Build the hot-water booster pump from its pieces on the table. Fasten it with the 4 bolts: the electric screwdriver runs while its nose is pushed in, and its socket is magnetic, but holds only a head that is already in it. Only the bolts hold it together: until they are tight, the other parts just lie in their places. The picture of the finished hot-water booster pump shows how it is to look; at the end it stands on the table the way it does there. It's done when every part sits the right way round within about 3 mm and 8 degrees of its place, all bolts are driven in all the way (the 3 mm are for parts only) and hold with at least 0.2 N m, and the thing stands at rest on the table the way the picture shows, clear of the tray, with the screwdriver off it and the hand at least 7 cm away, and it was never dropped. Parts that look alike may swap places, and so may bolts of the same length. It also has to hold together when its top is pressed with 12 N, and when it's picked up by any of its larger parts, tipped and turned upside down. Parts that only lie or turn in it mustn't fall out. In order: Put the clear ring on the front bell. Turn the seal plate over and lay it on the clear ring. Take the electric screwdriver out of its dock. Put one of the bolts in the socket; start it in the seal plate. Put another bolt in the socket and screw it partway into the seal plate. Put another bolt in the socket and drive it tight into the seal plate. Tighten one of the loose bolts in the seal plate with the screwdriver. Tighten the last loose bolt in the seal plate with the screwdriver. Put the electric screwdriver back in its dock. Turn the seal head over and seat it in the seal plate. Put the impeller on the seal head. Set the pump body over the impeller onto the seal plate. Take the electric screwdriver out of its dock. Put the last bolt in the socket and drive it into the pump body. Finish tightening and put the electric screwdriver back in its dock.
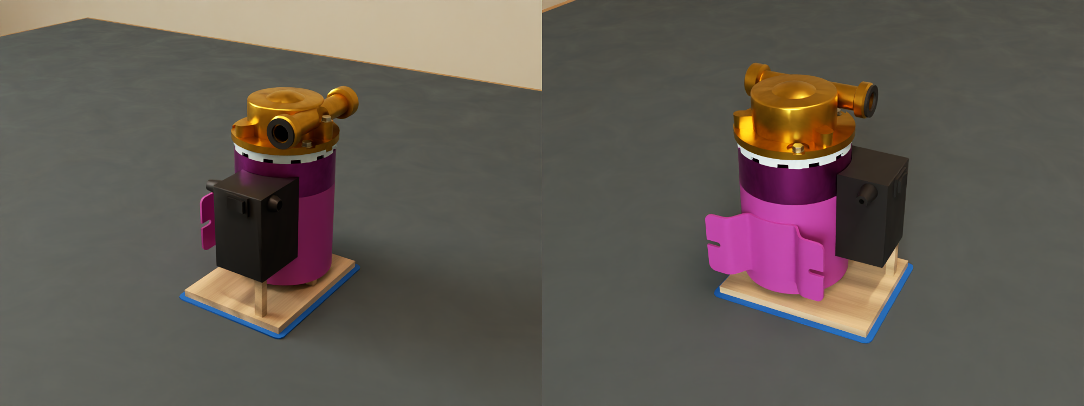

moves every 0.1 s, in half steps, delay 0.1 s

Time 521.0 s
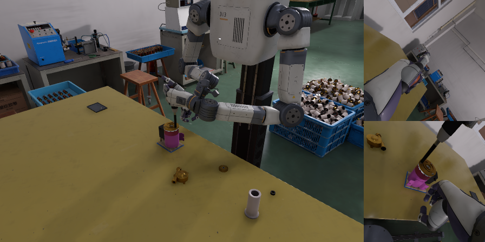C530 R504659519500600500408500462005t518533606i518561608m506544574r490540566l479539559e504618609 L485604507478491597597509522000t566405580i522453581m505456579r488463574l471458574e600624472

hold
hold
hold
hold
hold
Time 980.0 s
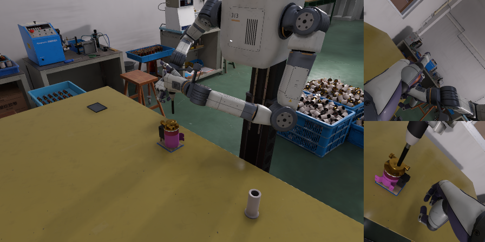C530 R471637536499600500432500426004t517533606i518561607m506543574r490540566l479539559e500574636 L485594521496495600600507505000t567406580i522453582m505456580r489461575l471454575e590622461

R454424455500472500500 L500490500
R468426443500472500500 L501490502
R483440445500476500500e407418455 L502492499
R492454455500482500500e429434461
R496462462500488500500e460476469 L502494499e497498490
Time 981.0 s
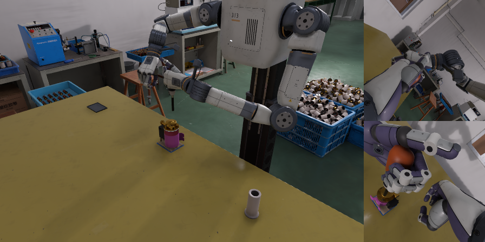C530 R461611515499600500460500408004t517533606i518561607m506543574r490540566l479539559e472565620 L485591521496495600600507505000t567406580i522453582m505456580r489461575l471454575e588621459

hold
hold
hold
hold
hold
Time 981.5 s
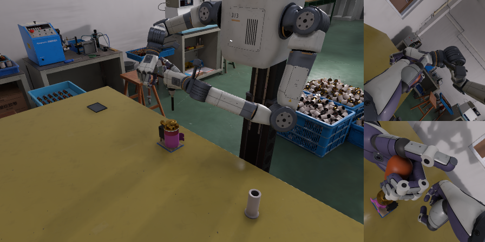C530 R461610513499600500461500408004t517533606i518561607m506543574r490540566l479539559e472567619 L485590521496495600600507505000t567406580i522453582m505456580r489461575l471454575e588621459

B500507500
B500520500
B500536499
B500550499
B500557499
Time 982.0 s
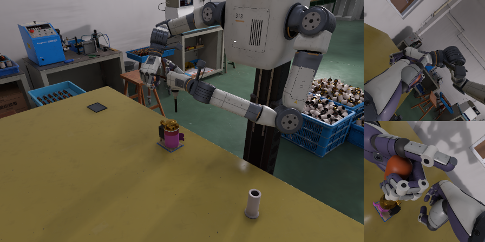C530 R469610505500600500461500408004t517533606i518561607m506543574r490540566l479539559e480567610 L493591513496495600600507504000t567406580i522453582m505456580r489461575l471454575e597621450

B500556500
B500548500
B500535499
B500518499
hold
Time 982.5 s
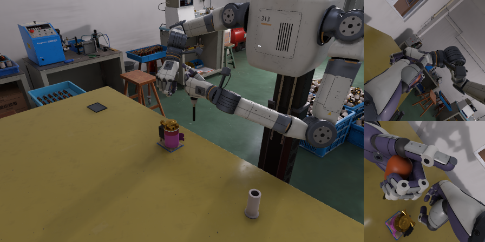C530 R485609488499600501461500408004t517533606i518561607m506543574r490540566l479539559e494567595 L509590495496495600600507504000t567406580i522453582m505456580r489461575l471454575e610621435

hold
hold
hold
hold
hold
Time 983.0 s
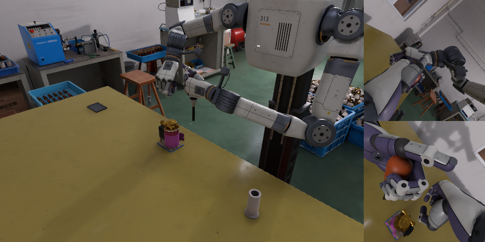C530 R484610489499600500461500408004t517533606i518561607m506543574r490540566l479539559e495567594 L508590496496495600600507504000t567406580i522453582m505456580r489461575l471454575e611621434

hold
hold
hold
hold
hold
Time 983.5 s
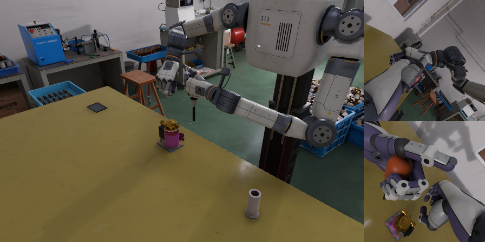C530 R484610489499600500461500408004t517533606i518561607m506543574r490540566l479539559e495567594 L508590496496495600600507504000t567406580i522453582m505456580r489461575l471454575e611621434

hold
hold
L506502490498498501500
L514504469500494500500
L524510446500488500500e546502473
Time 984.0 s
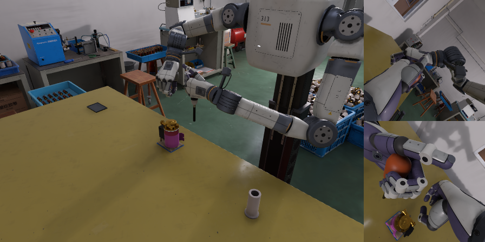C530 R484610489499600500461500408004t517533606i518561607m506543574r490540566l479539559e495567594 L509591494494495600600507506000t567406580i522453582m505456580r489461575l471454575e613622433

L530514429500484500500
L535516418500482500500
L540514406500480500500
L542514405500478500500
L543512409500478500500
